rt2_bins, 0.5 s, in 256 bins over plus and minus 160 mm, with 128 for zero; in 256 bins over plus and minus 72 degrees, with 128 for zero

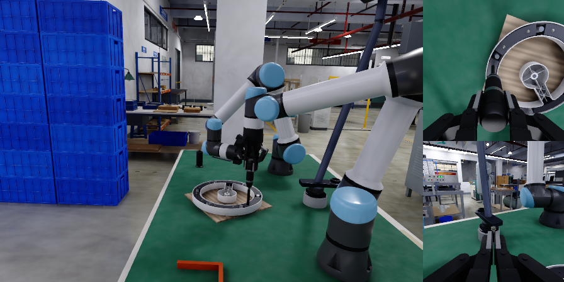R 254 -123 174, -87 50 0, 50 87 1, 2. L 316 120 212, 0 -2 -100, 77 -64 2, 29. Camera 462 1150 542, 1 -97 -23, -100 -2 3

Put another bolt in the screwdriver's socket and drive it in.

0 128 128 128 128 128 128 248 128 127 135 128 128 128 255
